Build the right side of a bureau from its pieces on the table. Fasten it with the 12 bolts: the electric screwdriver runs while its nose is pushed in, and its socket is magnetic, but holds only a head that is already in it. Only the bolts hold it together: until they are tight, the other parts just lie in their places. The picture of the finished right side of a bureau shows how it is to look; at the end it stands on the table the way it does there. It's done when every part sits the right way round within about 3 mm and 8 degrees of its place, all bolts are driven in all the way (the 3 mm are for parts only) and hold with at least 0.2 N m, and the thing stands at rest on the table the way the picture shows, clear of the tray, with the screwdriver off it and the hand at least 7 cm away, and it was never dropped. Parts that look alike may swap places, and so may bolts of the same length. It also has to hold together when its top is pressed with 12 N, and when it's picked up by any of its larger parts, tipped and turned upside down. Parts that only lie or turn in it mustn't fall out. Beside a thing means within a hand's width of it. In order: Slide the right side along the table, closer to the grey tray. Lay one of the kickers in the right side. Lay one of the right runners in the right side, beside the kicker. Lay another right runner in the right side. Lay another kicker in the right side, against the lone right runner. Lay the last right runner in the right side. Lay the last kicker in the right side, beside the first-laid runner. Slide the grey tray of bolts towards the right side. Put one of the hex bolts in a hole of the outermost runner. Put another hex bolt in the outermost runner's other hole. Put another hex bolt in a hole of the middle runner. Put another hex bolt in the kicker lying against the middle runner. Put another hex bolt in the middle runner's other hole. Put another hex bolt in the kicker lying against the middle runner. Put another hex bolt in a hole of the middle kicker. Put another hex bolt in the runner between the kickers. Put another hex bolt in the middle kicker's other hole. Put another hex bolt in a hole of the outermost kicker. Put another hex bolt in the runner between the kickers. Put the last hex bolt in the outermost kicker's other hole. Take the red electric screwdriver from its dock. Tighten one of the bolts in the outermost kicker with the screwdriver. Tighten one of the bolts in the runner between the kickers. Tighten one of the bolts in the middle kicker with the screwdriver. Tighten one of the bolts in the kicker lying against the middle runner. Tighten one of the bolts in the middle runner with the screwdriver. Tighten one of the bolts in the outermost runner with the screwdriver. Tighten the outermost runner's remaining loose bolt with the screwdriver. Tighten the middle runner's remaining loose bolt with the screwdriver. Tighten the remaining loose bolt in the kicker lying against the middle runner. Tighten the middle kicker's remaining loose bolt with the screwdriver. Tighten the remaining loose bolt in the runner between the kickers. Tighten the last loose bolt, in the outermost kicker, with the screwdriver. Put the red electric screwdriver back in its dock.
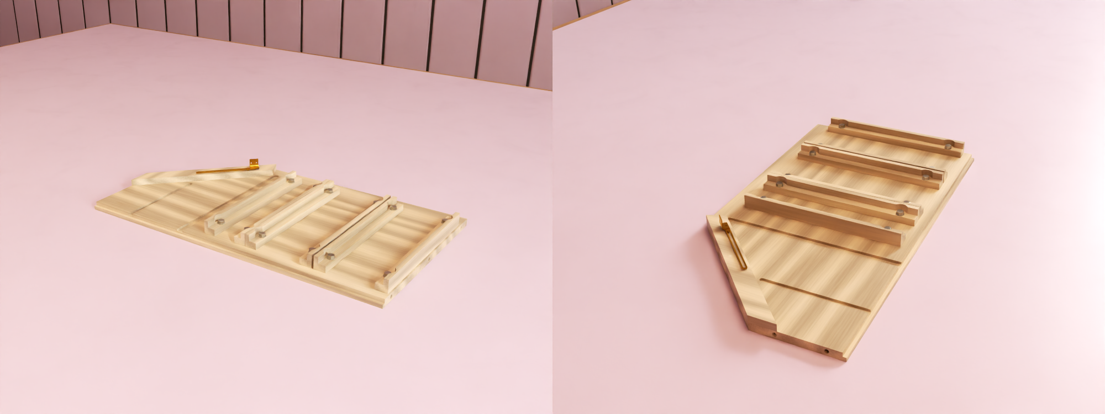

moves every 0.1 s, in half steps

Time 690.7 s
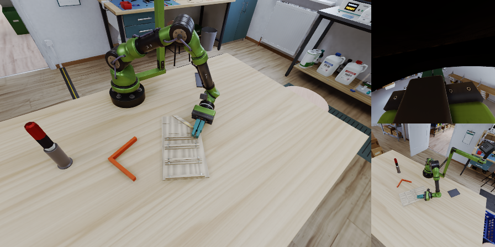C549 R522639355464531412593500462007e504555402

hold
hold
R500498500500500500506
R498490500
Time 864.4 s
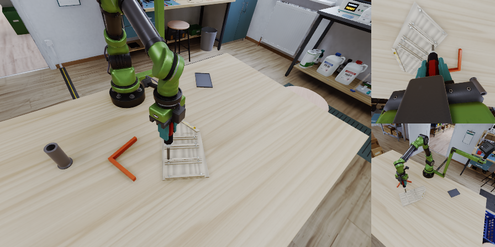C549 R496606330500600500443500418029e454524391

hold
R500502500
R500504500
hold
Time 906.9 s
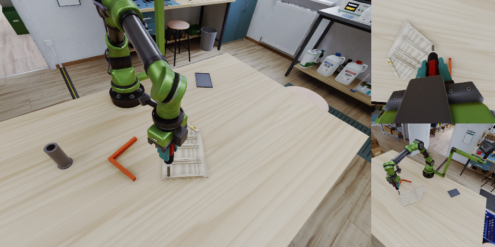C549 R497606314500600500443500418029e458532379

hold
hold
hold
hold
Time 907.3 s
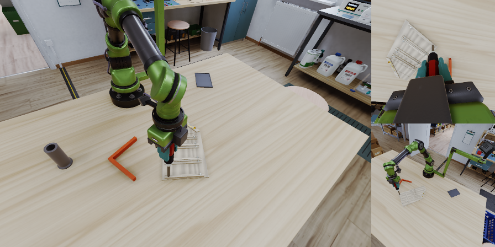C549 R497606314500600500443500418029e458532379

R500508500
R500510500
R500510500
R500510500
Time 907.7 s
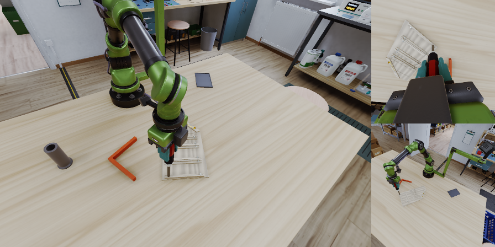C549 R497607314500600500443500418029e459532379

hold
R498510500
hold
hold
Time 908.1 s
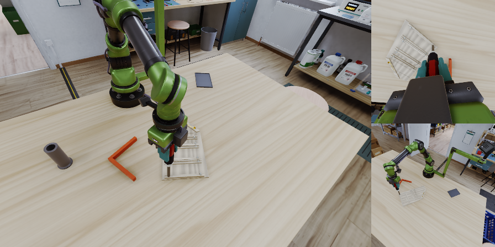C549 R497607314500600500443500418029e459532379

hold
hold
R500510500
hold
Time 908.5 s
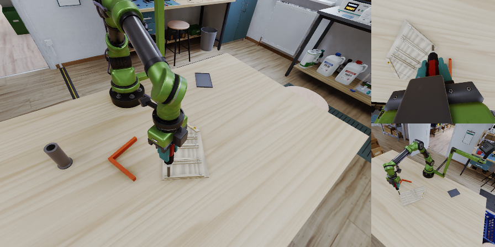C549 R497607314500600500443500418029e459532379

hold
hold
hold
hold
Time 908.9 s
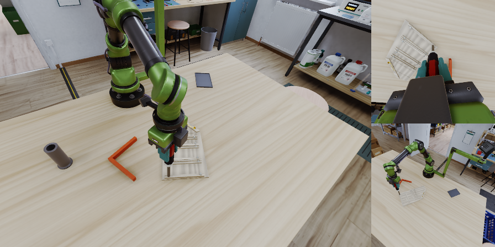C549 R497607314500600500443500418029e459532379

hold
R498510500
hold
hold
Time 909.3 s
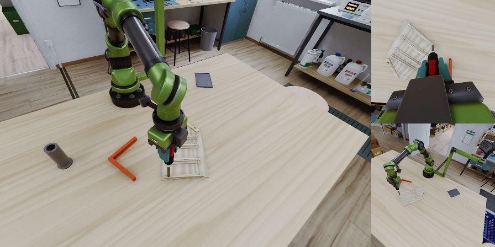C549 R497608314500600500443500418029e459532379

hold
R500510502
hold
hold
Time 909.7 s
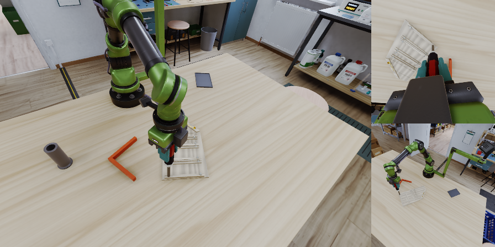C549 R497608314500600500443500418029e459532379

hold
R498510500
hold
hold
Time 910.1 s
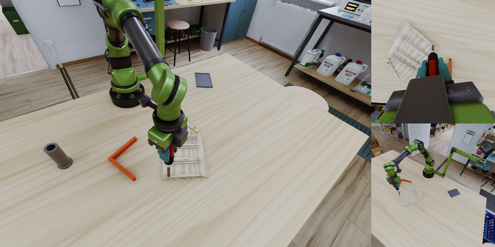C549 R497608314500600500443500418029e459532379

hold
hold
hold
R500510500
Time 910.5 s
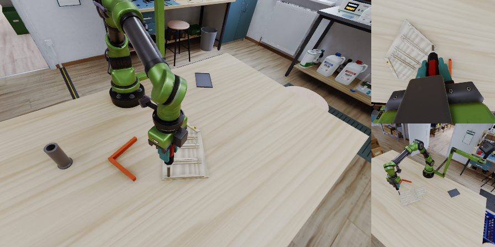C549 R497608314500600500444500417029e459532379

hold
hold
hold
R498512500
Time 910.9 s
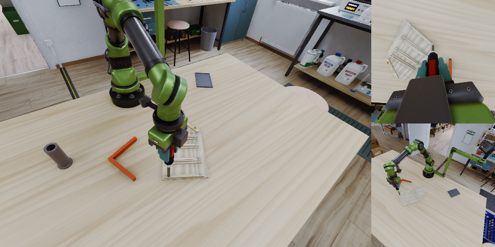C549 R497608314500600500443500418029e459532379

hold
hold
hold
hold
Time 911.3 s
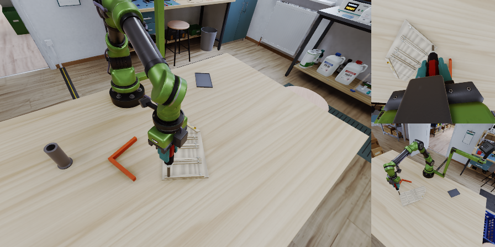C549 R497608314500600500443500418029e459532379

hold
hold
hold
hold
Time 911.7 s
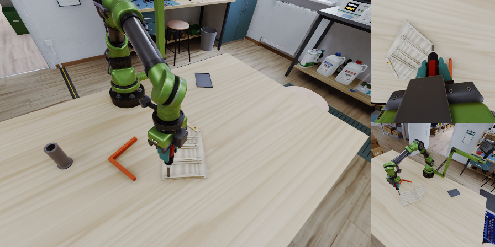C549 R497608314500600500443500418029e459532379

R500510502
R500502502
R501494504
R505496511495500503500
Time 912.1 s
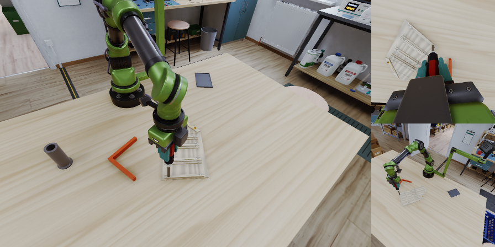C549 R497607314500600500443500418029e459532379

R510502518491500506500
R515502521488500509500
R516504523486500510500
R519506526484500512500
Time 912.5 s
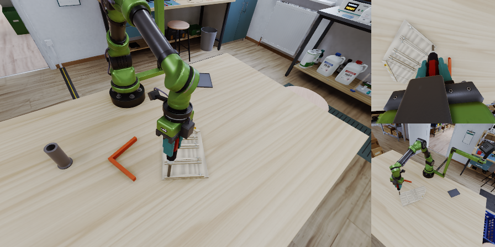C549 R499607317494599490444488418029e461528385

R519506526484500512500
R518508524484500512500
R518508523486502510500
R516510523486500510500
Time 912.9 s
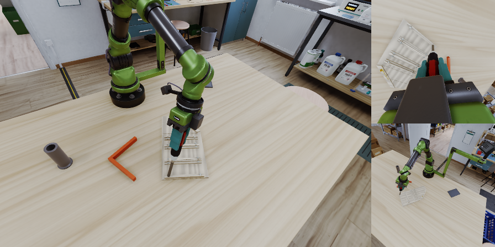C549 R504609323482595475445469422029e464527391

R515510521488500509500
R512508516490500509500
R507504513493500506500
R506492507
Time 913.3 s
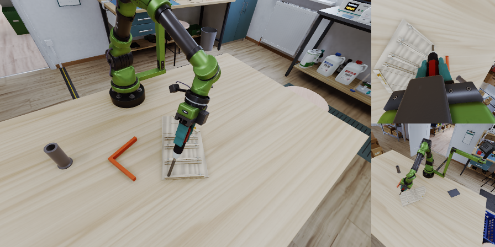C549 R506610327476591465448458425029e467527394

R509480502503500497500
R522472491510500491500
R539470481518500488500
R549474472523500484500
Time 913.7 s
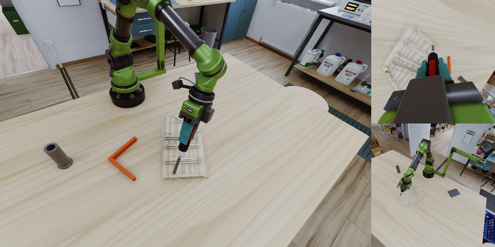C549 R511605325481594473446467423029e468528391

R554480467526500481500
R555486464528500479500
R553490465526500479500
R543494471521500483500
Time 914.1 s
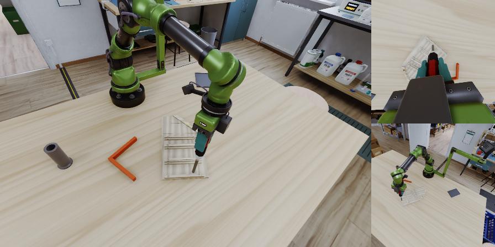C549 R523602318495600494443492418029e473538379

R530498478514500489500
R516498490
R505498497501500498500
hold
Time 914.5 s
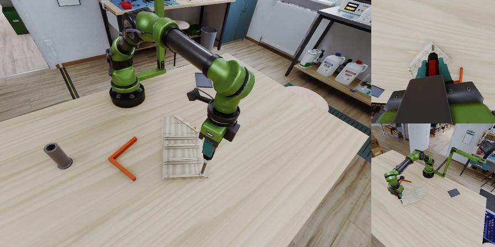C549 R526602315500600500443500418029e475544374

hold
hold
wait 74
R498500500
R495504503
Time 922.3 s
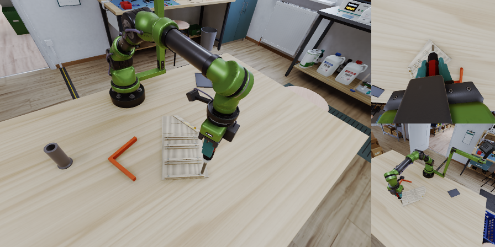C549 R526602315500600500443501418029e475544374

R493508504
R494510501
R498508500
R500504500
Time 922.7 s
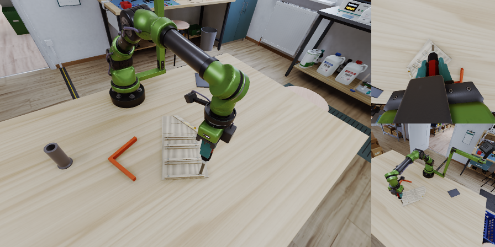C549 R525604316500600500443500418029e474543374

hold
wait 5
R500500498
hold
R498502499
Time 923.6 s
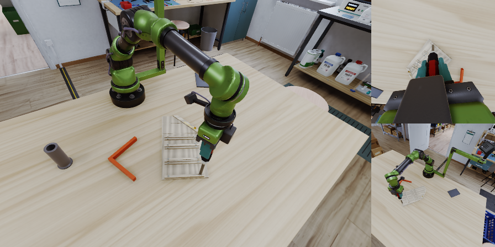C549 R525605315500600500443501418029e474543374

R500502500
R500502500
R500502500
R500504500
